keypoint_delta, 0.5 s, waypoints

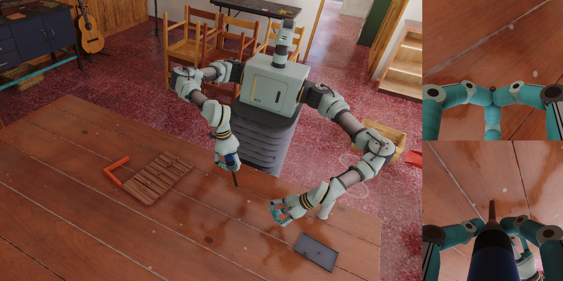R 142 778 787, 30 95 -7, 94 -29 16, 21, tips 0 -19 146, 17 8 146, -17 8 146. L 328 941 684, -57 80 17, -71 -59 38, 0, tips 0 8 131, 7 -4 131, -7 -4 131. Base. Camera 997, 5 64 77, 100 -8 0

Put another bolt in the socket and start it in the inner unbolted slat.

R502506499514495502485504497t499519490i470485478m528486480 L427534560451432523426426512t500499499i497501498m503501498 B500500500
